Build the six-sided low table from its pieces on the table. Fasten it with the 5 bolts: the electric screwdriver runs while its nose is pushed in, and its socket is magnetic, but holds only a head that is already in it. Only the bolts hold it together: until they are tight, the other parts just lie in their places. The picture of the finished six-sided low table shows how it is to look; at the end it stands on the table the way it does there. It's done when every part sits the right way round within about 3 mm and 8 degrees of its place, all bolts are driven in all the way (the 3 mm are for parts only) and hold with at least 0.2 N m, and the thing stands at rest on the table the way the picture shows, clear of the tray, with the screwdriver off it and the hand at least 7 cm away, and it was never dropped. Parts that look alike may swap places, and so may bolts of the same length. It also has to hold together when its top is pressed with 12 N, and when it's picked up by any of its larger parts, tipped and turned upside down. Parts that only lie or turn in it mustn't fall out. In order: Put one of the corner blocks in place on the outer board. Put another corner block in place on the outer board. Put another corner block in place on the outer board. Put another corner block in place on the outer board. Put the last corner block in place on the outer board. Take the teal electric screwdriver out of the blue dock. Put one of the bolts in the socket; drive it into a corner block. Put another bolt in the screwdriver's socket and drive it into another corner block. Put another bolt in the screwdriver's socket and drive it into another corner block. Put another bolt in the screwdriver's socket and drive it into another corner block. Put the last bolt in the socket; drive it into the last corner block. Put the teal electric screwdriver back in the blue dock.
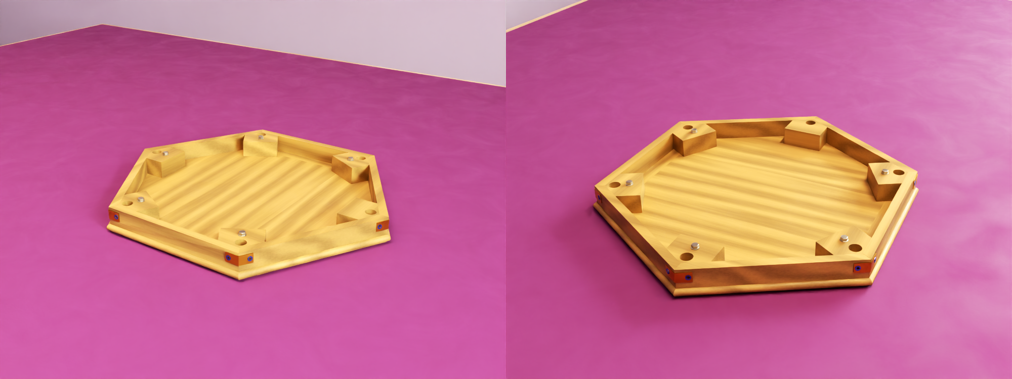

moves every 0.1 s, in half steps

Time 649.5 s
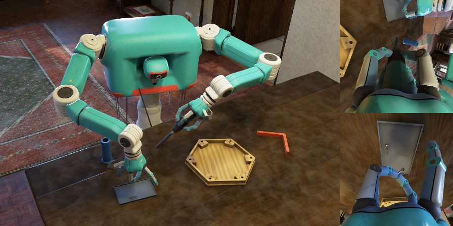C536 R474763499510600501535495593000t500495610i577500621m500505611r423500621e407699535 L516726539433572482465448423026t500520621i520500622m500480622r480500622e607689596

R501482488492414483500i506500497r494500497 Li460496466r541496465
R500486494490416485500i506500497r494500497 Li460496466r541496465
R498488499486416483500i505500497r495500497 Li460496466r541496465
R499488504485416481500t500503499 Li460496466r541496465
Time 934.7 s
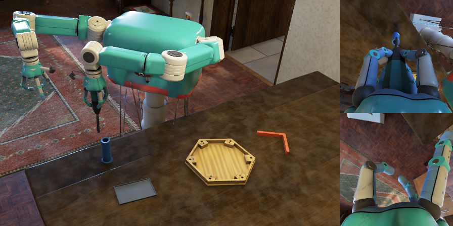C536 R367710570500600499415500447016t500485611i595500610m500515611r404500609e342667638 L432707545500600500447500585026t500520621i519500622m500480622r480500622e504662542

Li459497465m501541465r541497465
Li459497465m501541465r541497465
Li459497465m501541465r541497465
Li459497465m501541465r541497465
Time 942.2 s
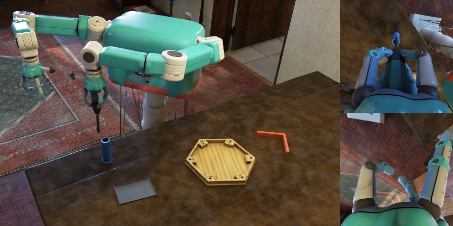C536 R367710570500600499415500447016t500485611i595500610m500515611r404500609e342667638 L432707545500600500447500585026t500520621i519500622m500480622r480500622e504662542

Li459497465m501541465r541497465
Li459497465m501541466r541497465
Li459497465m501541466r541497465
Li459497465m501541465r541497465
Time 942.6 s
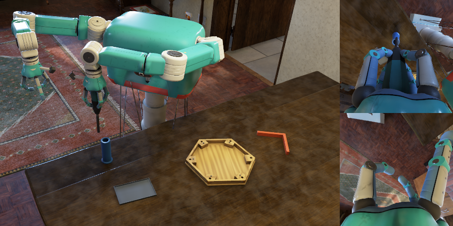C536 R367710570500600499415500447016t500485611i595500610m500515611r404500609e342667638 L432707545500600500447500585026t500520621i519500622m500480622r480500622e504662542

Li459497465m501541465r541497465
Li459497465m501541465r541497465
Li459497465m501541466r541497465
Li459497465m501541466r541497465
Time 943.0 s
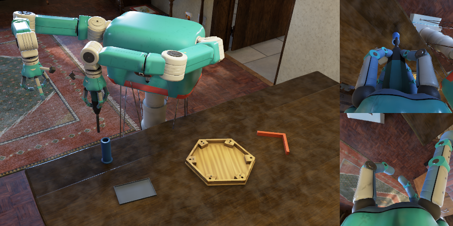C536 R367710570500600499415500447016t500485611i595500610m500515611r404500609e342667638 L432707545500600500447500585026t500520621i519500622m500480622r480500622e504662542

L504496500i459497465m501541465r541497465
L514506497i459497465m501541465r541497465
L524518491499500498500i459497465m501541465r541497465
L528534490i459497465m501541466r541497465
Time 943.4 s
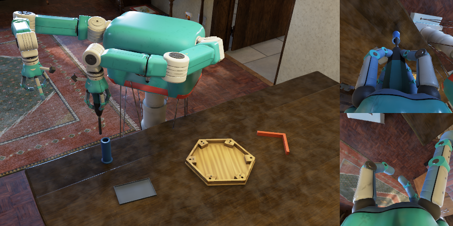C536 R367710570500600499415500447016t500485611i595500610m500515611r404500609e342667638 L435710543500600499447501585026t500520621i519500622m500480622r480500622e507663540

L524546495497500499500i459497465m501541466r541497465
L515556501i459497465m501541466r541497465
L507562502i459497465m501541465r541497465
L501564504i459497465m501541465r541497465
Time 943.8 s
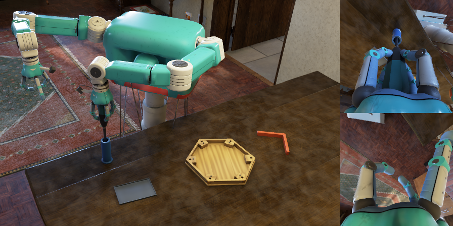C536 R367710570500600499415500447016t500485611i595500610m500515611r404500609e342667638 L438723542501600498447502585026t500520621i519500622m500480622r480500622e510670537

L500558506i459497465m501541465r541497465
L501546504i459497465m501541466r541497465
L503536501i459497465m501541466r541497465
L502528499i459497465m501541466r541497465
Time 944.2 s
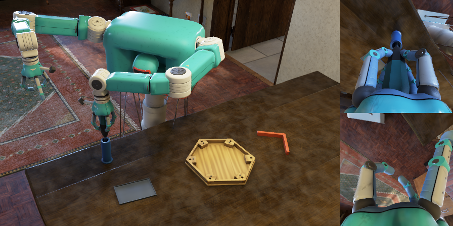C536 R367710570500600499415500447016t500485611i595500610m500515611r404500609e342666638 L438734543501600498447502585026t500520621i519500622m500480622r480500622e510677537

L501520502i459497465m501541465r541497465
Li459497465m501541465r541497465
L501498502i459497465m501541465r541497465
L501494502500500500500i459497465m501541466r541497465
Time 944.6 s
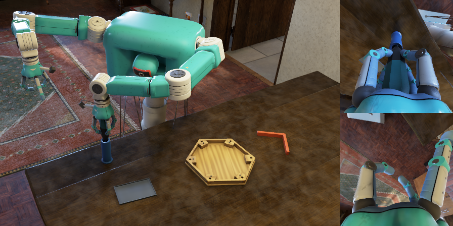C536 R367710570500600499415500447016t500485611i595500610m500515611r404500609e342666638 L438739543501600498447502585026t500520621i519500622m500480622r480500622e510678537

Li459497465m501541466r541497465
Li459497465m501541466r541497465
L500496500i459497465m501541465r541497465
L499498498502500499500i459497465m501541465r541497465
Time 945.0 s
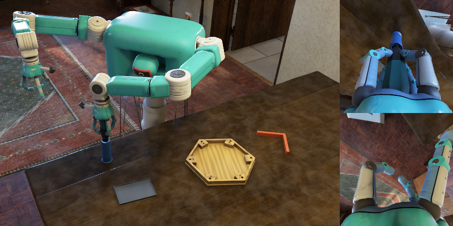C536 R367710570500600499415500447016t500485611i595500610m500515611r404500609e342667638 L438739542501600498447502585026t500520621i519500622m500480622r480500622e510679537

L499500498i459497465m501541465r541497465
L500500500i459497465m501541466r541497465
L501502502i459497465m501541466r541497465
L501502502i459497465m501541466r541497465
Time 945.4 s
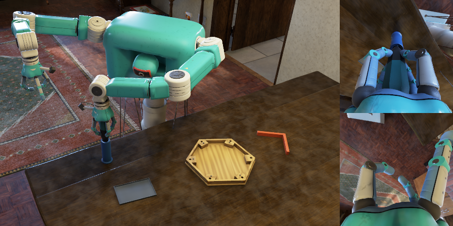C536 R367710570500600499415500447016t500485611i595500610m500515611r404500609e342667638 L438740542502600499447501585026t500520621i519500622m500480622r480500622e509680537

L501502502i459497465m501541465r541497465
L503502501i459497465m501541465r541497465
L503502501i459497465m501541465r541497465
L500502500i459497465m501541466r541497465
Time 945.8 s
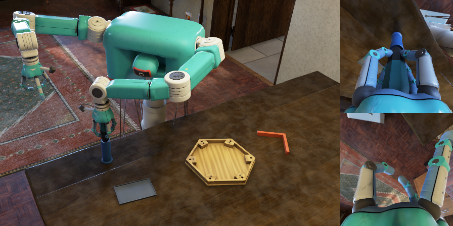C536 R367710570500600499415500447016t500485611i595500610m500515611r404500609e342667638 L438742542502600499447501585026t500520621i519500622m500480622r480500622e509681537

L500502500i459497465m501541466r541497465
L501496502i459497465m501541466r541497466
Li459497465m501541466r541497466
L500496500i459497465m501541466r541497466
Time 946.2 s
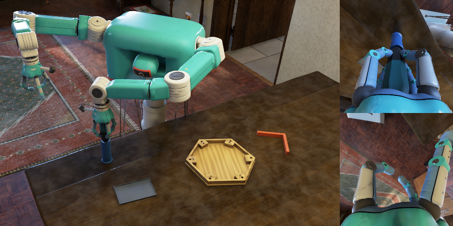C536 R367710570500600499415500447016t500485611i595500610m500515611r404500609e342667638 L438742542502600499447501585026t500520621i519500622m500480622r480500622e509681537

Li459497465m501541466r541497466
Li459497465m501541466r541497466
Li459497465m501541466r541497466
Li459497465m501541466r541497466
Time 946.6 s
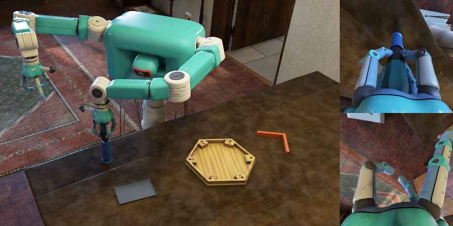C536 R367710570500600499415500447016t500485611i595500610m500515611r404500609e342667638 L438742542502600500447501585026t500520621i519500622m500480622r480500622e509681537

L500498500t500475484i463498471m501537472r537498472
Lt500489495i482498491m501518491r518498491
Lt500501500i500500501m500500501r500500501
Lt500502500i501500500m500498500r499500500
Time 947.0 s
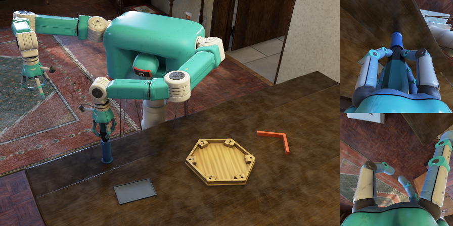C536 R367710570500600499415500447016t500485611i595500610m500515611r404500609e342667638 L438742542502600499447501585028t500521622i520500623m500479623r479500623e509681537

Lt500503500i502500500m500498500r498500500
Lt500503500i503500499m500497499r497500499
Lt500512501i513500500m500488500r488500500
Li513500500m500488500r486500500
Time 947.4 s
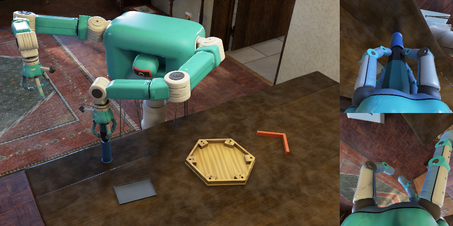C536 R367710570500600499415500447016t500485611i595500610m500515611r404500609e342667638 L438742542502600499447501585038t500526622i525500623m500475623r475500623e509681537

Lt500508500i510500500r490500500
Lt500503500i504500500r496500500
hold
hold
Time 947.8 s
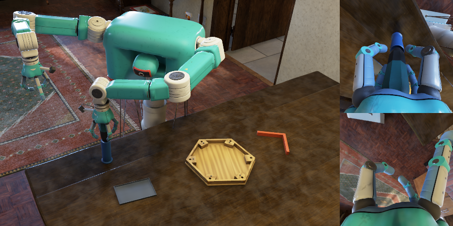C536 R367710570500600499415500447016t500485611i595500610m500515611r404500609e342667638 L438743542502600499447501585055t500534623i534500623m500465623r465500623e509681537

hold
L501488502
L501478502
L501462502
